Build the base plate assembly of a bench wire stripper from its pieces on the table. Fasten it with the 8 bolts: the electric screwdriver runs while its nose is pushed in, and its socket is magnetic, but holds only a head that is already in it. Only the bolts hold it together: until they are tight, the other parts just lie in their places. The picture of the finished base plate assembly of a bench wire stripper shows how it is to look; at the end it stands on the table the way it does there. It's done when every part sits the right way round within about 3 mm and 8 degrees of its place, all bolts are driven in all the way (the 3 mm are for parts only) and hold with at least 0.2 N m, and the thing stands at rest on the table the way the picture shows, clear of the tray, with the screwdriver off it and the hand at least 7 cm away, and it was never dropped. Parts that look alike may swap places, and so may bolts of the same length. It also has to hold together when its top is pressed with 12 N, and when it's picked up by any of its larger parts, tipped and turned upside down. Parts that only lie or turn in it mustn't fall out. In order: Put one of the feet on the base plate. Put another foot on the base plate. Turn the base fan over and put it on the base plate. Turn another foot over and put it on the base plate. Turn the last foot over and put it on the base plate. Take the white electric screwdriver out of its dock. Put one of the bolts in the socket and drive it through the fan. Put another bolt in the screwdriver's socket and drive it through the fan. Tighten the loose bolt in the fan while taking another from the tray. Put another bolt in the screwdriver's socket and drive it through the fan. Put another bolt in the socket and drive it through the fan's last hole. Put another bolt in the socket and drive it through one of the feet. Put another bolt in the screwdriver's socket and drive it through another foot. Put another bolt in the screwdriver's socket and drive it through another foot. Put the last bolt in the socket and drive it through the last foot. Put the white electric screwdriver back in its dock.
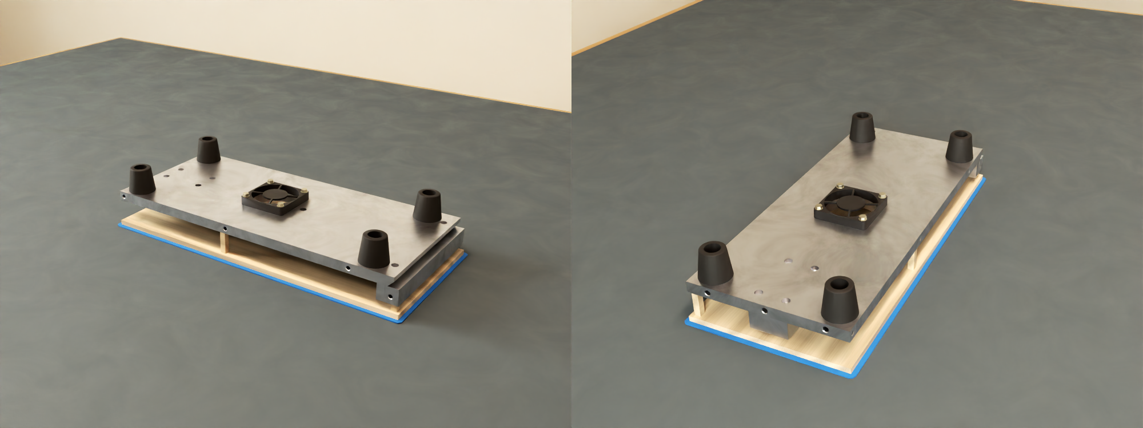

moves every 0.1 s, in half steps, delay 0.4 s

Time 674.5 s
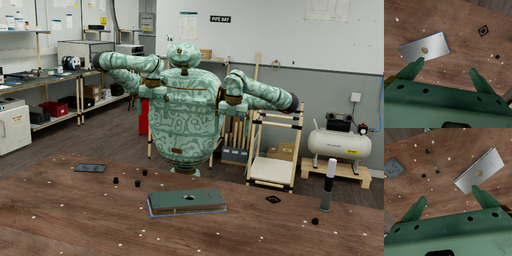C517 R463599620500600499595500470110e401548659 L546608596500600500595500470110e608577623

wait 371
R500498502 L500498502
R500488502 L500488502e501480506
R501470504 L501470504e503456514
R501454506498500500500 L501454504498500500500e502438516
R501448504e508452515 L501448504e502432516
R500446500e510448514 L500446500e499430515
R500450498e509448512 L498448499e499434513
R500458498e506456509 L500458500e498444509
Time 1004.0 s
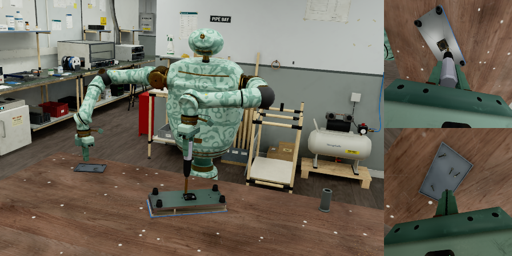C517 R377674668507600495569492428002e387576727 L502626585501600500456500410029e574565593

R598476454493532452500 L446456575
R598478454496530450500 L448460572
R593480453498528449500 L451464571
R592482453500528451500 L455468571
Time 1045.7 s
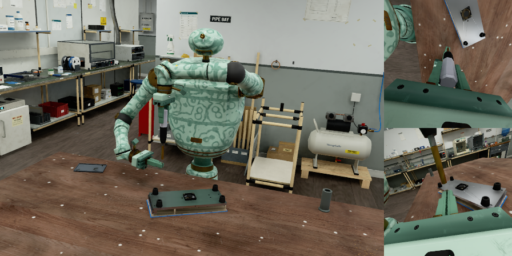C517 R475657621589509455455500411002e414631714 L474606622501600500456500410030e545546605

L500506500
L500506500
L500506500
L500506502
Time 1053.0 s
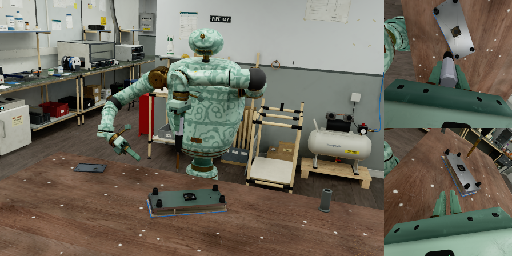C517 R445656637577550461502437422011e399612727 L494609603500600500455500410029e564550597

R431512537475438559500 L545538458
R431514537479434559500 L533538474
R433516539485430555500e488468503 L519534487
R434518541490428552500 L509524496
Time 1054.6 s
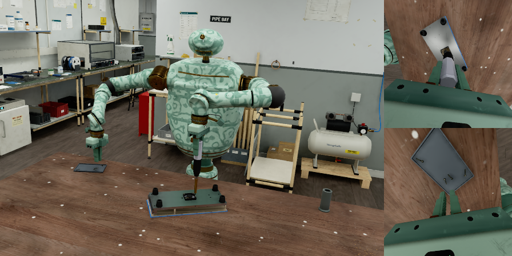C517 R390675667501600499545500590011e391589733 L512627586501600500456500410029e584565593

hold
hold
hold
hold
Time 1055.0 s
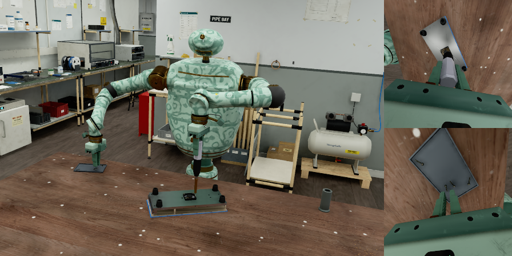C517 R388681668501600499539500592011e393595734 L512627586501600500456500410029e584565593

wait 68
L500500502
L502502501
L502504501
L502504501
L500504502
L500504500
L500504500
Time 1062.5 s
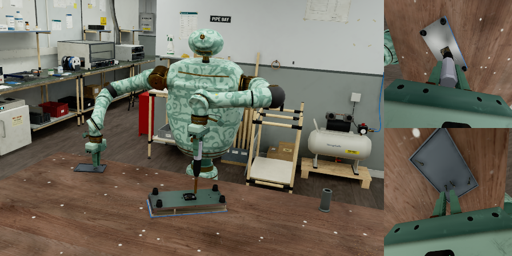C517 R388681668501600499539500592011e393596734 L512627586501600500456500410029e584565593

L500496502
hold
L500498500
hold
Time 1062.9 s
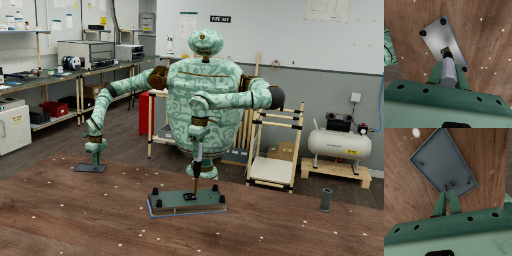C517 R388681668501600499539500592011e393596734 L513628586501600500456500410029e584566593

hold
hold
hold
hold
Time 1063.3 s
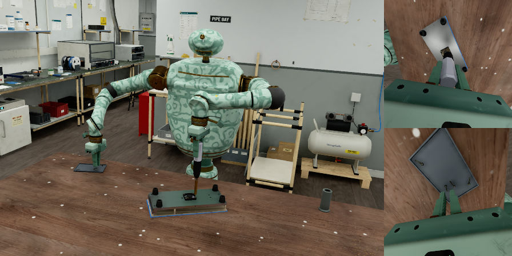C517 R388681668501600499539500592011e393596734 L513628586501600500456500410029e584566593

hold
L503498503
hold
L500498502
L496498501
L496500499
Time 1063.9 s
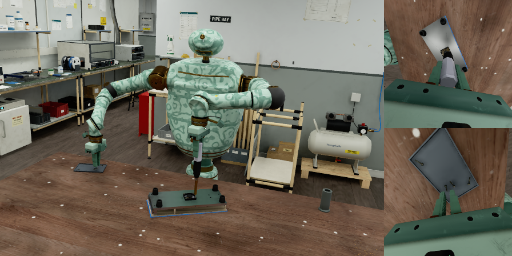C517 R388681668501600499539500592011e393596734 L513628586501600500456500410029e584566593

L497498497
L501498496
L504496499
L506498501
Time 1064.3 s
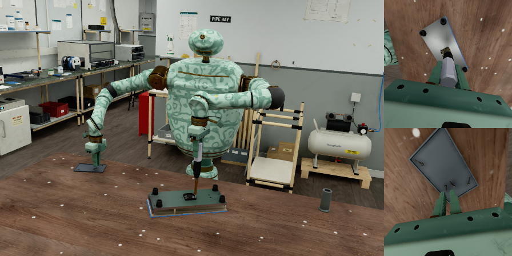C517 R388681668501600499539500592011e393596734 L512629586501600500456500410029e584566593

L505498503
L503500505
L499500506
L497500505
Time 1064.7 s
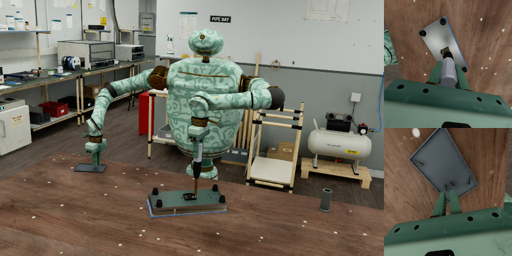C517 R388681668501600499539500592011e393596734 L513629585501600500456500410029e584566593

L496498501
L498498499
L500500498
L502500500
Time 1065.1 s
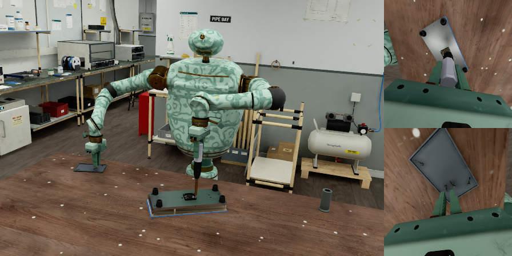C517 R388681668501600499539500592011e393596734 L513629586501600500456500410029e585567593

hold
hold
hold
hold
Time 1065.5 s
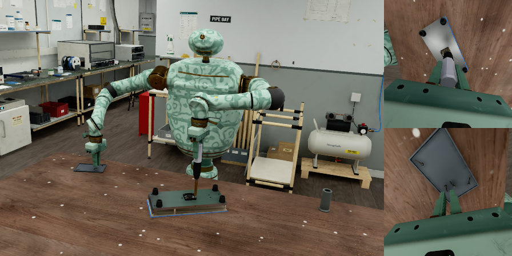C517 R388681668501600499539500592011e393596734 L513630586501600500456500410029e584567593

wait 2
L500498500
L500506500
L500514502
L500514502
L500512502
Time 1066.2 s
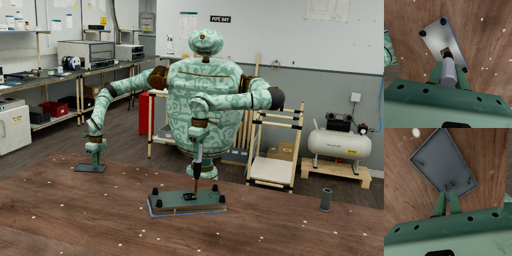C517 R388681668501600499539500592011e393596734 L513630586501600500456500410029e584567593

L500508500
hold
hold
hold
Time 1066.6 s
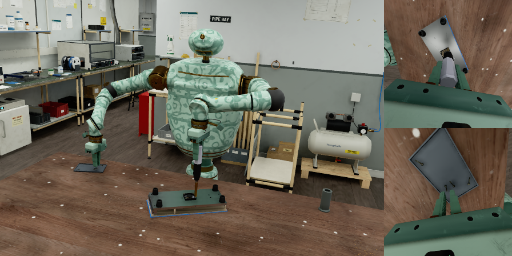C517 R388681668501600499539500592011e393596734 L513632586501600500456500410029e584568593

hold
hold
hold
hold
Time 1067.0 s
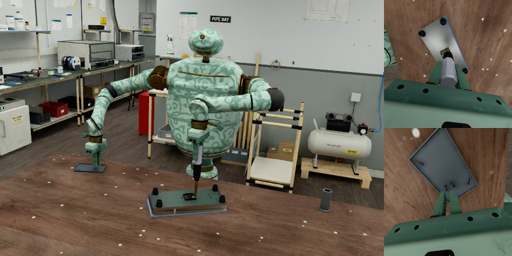C517 R388681668501600499539500592011e393596734 L513632586501600500456500410029e584568593

hold
hold
hold
hold
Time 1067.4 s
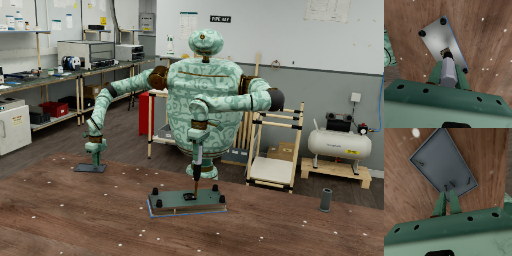C517 R388681668501600499539500592011e393596734 L513632586501600500456500410029e584568593

hold
L500508500
hold
hold
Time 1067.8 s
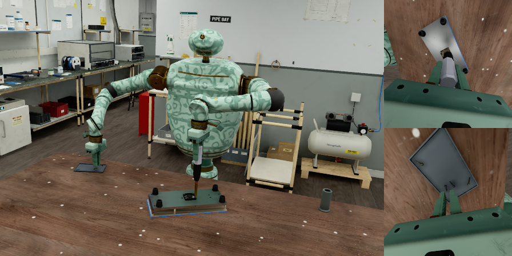C517 R388681668501600499539500592011e393596734 L513632586501600500456500410029e584568593

hold
hold
hold
hold
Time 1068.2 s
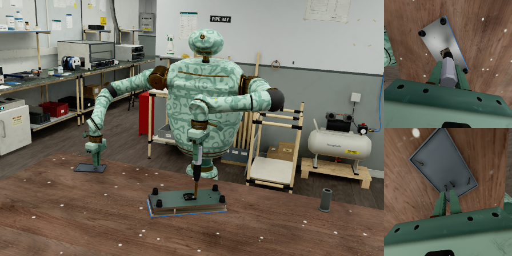C517 R388681668501600499539500592011e393596734 L513632586501600500456500410029e584569593

hold
L500508500
hold
hold
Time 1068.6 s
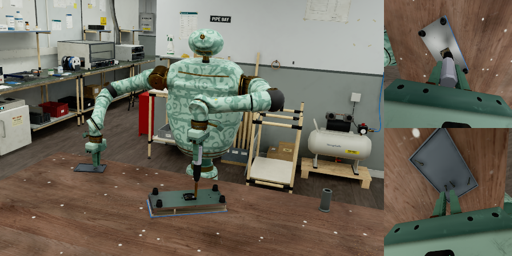C517 R388681668501600499539500592011e393596734 L513632586501600500456500410029e584569593

hold
hold
hold
R500502500
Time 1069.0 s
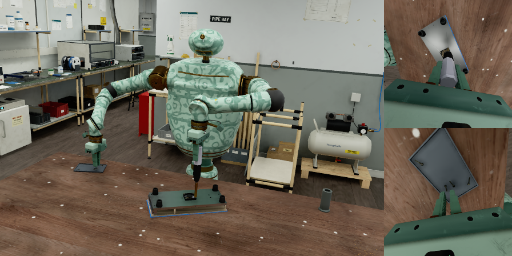C517 R388681668501600499539500592011e393596734 L513632586501600500456501410029e584569593

R500504498
R500506498
R500508500
R500510500 L500508502
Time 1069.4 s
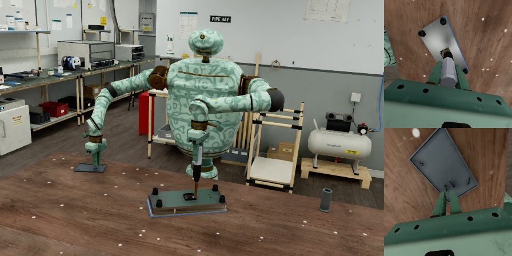C517 R388681668501600499539500592011e393596734 L513633586501600500456501410029e584569593

R500510500500502500500
R500510500 L500506500
R500510500
R500510500 L500506500
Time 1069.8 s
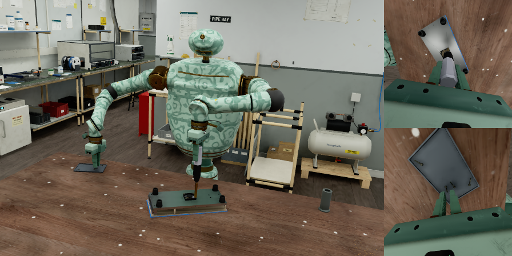C517 R388682668501600499539500592011e393597734 L513633586501600500456501410029e584569593

R500510500
R500508500
R500508500
R500506500
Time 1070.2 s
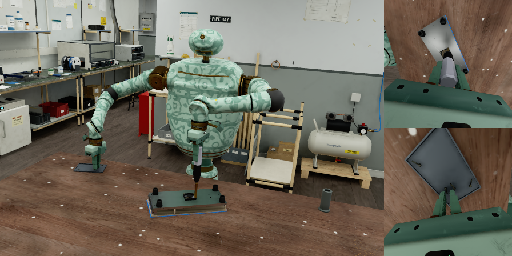C517 R388684668501600499540500592011e394599733 L513633586501600500456500410029e584569593

R500506500 L500508500
R500504500
R500500500 L500506500
hold
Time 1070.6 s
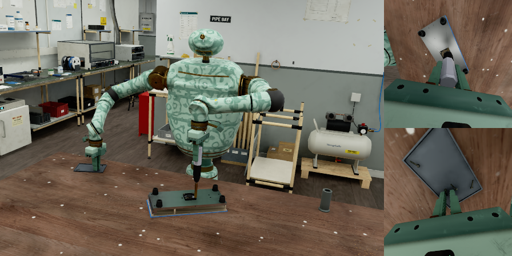C517 R388686668501600499540500592011e395601733 L513633586501600500456500410029e584569593

hold
hold
hold
hold
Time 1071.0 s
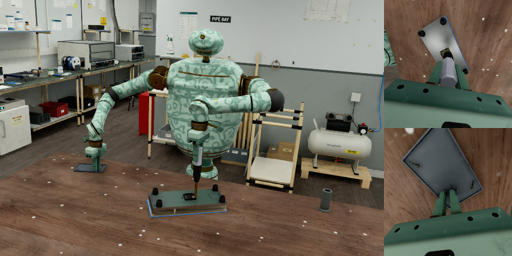C517 R388687668501600499540500592011e395602733 L513633586501600500456500410029e584569593

hold
hold
L500506502
hold
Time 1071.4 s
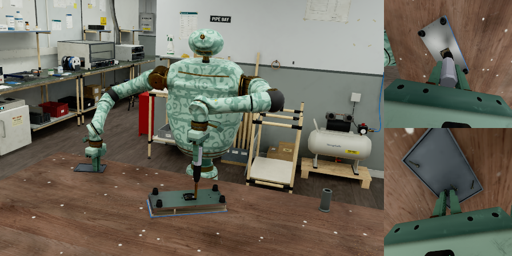C517 R388687668501600499540500592011e395602733 L513633586501600500456500410029e584569593

R500502500500500500489
L500508500
hold
hold
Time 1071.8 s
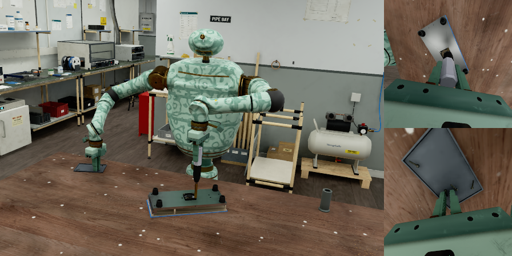C517 R388687668501600499540500592011e395601733 L513633586501600500456500410030e584569593

hold
hold
hold
hold
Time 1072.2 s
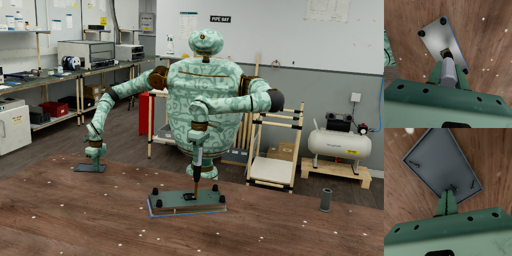C517 R388687668501600499540500592002e395602733 L513633586501600500456500410030e584569593

hold
hold
hold
hold
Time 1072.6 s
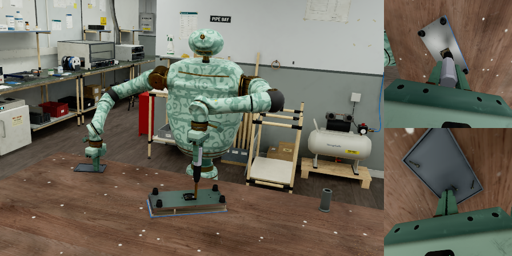C517 R388687668501600499540500592002e395602733 L513633586501600500456500410030e584569593

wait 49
R500498500 L500504500
R500490502 L500502500
R500476500500502500500 L500498502
R500460498500506498500 L500490502
R509450494499514494500 L500480502
R528448487497530488500 L500466502
R546454478498550482500 L496454507
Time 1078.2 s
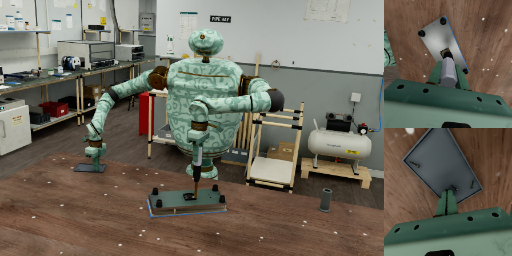C517 R388686668501600499540500592002e395601733 L513633586501600500456501410030e584569593

R563460470498568474500e495490497 L485452516
R572466464498576466500 L469454526
R578472465500580459500 L454460538
R579474462503580454500 L444462551
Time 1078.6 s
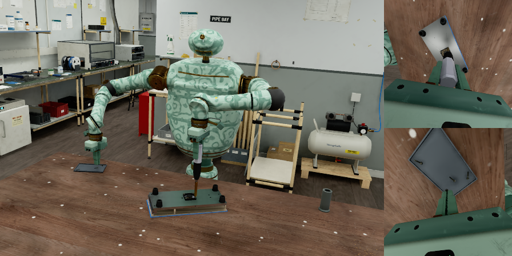C517 R391676666505600498551500586002e391591733 L513629586501600500456500410030e584567593

R581476460506578449500 L442464559
R578478456512574446500e512536499 L443462561
R574480457517572444500 L442462559
R572482458521568443500 L442464557
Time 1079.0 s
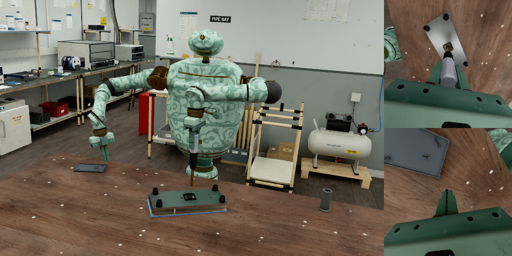C517 R405669659524597489586484548002e390590732 L507620591501600500456500410030e579560594

R573484460525564441500 L439466556
R574486459530560437500 L438464556
R576486459536556436500 L440468558
R576486459540552435500 L447474552
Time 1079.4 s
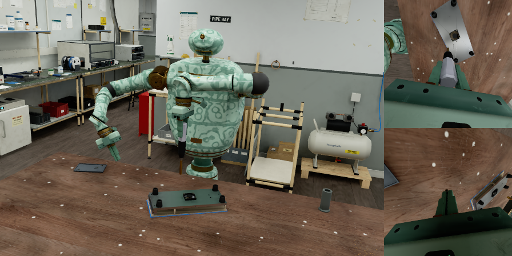C517 R421664650549584477585448495002e392596731 L494613603501600500456500410030e566553596

R574488459541546432500 L458484541
R573490460545540431500 L474492529
R572492458549536430500 L487500515
R570492458551530432500 L496502507
